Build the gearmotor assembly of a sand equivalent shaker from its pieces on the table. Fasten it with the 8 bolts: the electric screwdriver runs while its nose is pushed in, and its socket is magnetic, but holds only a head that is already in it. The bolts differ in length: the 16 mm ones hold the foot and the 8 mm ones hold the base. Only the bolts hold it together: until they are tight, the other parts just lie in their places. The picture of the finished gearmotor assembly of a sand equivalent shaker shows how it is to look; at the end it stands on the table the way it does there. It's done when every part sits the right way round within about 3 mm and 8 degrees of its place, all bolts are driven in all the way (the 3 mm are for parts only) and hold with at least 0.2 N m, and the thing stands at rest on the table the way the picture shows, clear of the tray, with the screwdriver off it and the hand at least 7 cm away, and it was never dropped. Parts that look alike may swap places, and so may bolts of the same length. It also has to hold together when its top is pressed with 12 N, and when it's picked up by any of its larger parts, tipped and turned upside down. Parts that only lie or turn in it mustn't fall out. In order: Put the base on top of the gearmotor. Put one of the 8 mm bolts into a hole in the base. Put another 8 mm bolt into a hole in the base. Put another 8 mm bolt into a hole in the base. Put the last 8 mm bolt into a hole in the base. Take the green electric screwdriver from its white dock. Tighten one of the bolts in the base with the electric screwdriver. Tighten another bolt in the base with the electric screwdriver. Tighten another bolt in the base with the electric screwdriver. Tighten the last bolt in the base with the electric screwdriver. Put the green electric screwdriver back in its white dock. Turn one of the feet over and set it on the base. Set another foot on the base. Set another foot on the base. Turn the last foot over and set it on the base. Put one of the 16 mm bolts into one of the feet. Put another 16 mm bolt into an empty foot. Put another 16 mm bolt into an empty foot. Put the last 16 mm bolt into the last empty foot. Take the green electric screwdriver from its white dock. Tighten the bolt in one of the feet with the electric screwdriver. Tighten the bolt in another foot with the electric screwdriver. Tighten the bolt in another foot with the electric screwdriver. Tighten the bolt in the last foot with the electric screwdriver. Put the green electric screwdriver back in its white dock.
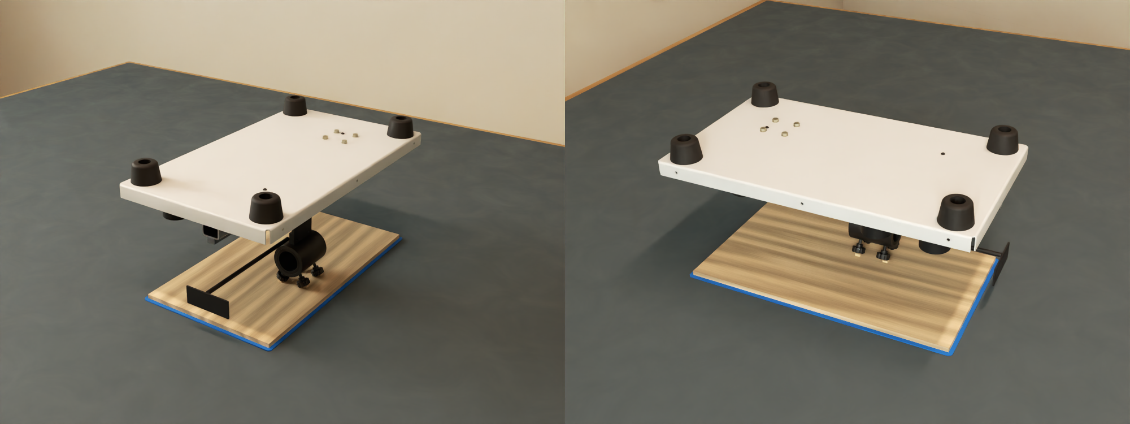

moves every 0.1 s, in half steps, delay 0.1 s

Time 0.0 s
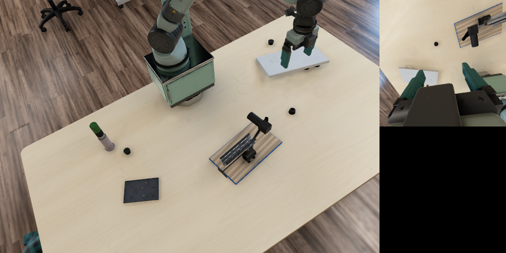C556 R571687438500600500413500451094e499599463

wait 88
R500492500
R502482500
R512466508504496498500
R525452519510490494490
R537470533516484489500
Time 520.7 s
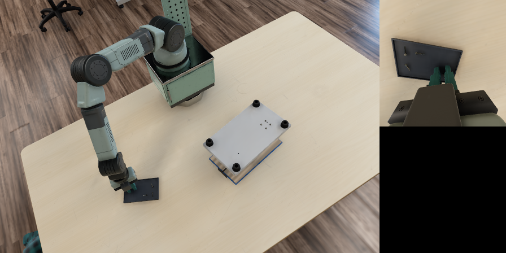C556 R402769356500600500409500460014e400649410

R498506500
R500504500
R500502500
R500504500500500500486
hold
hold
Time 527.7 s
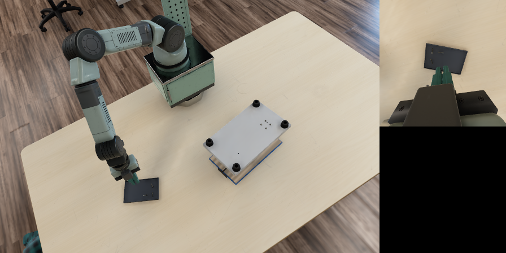C556 R414746355511599487409505460006e399633418

R592442496475504477500
R596446498477504477500
R598450500477506479500
R600456502477508481500
R600460504479510483500
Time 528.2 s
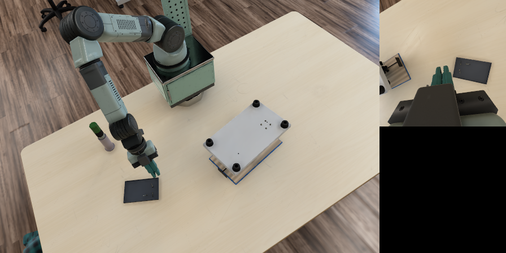C556 R440731354528589465409514462006e401621427

R600462508479510485500
R607464512479510485500
R603468514481512487500
R603472516482514489500
R599476518482514491500
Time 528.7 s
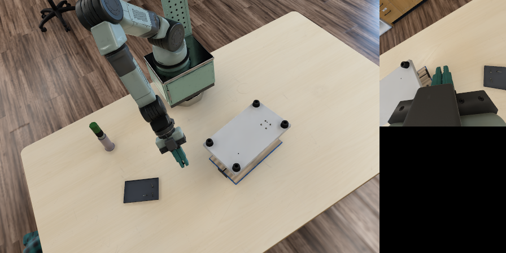C556 R468722357535576446407520469006e421609426

R601476520480514493500
R601476522480516493500
R601478526480516495500
R597480528482516497500
R595480530482516499500
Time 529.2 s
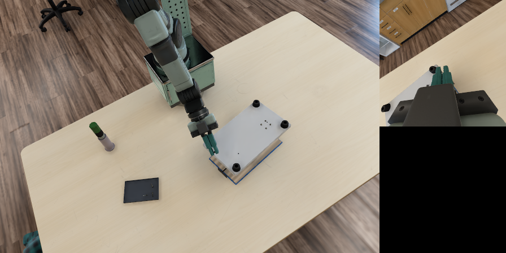C556 R495715364530563428405522478006e450603424

R595484536480518501500
R594488540478518501500
R594492540478518503500
R589494537478516505500e598538500
R590494543478516505500
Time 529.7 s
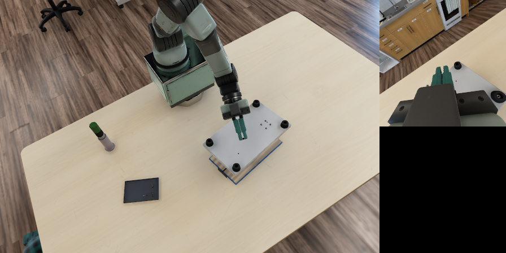C556 R521712374517547414402517490006e478607425

R586494549478518505500
R586498553476518507500
R586504553474516509500
R588510555474514509500e601578528
R586516557476514509500
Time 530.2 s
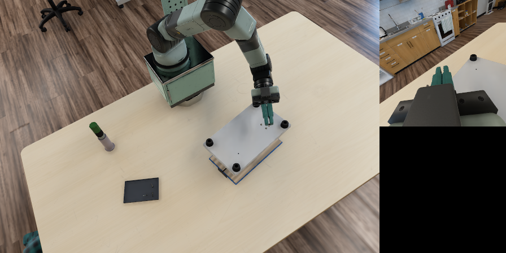C556 R544711387500527404401510503006e506621430

R576526553480512507500
R560538542486508505500
R541544526492504504500
R518538511496500502500
R506532504e519524513
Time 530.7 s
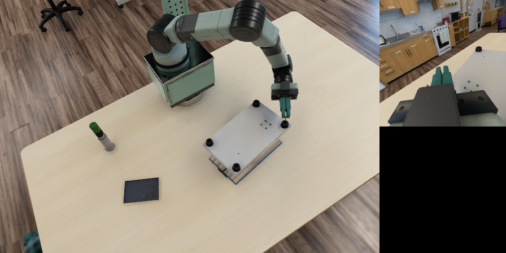C556 R561720398490514401401505510006e526642439

R500524500
R500518502e511510514
R498514502
R498510502
hold
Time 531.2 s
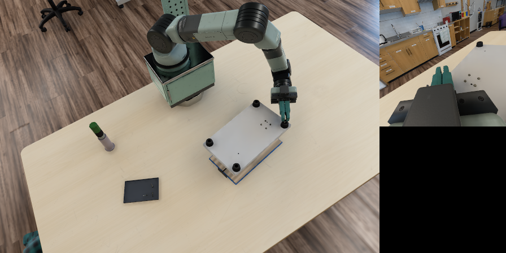C556 R561726399491513401401505510006e530646442

hold
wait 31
R502504498
R502508498
R502510500
R502508500
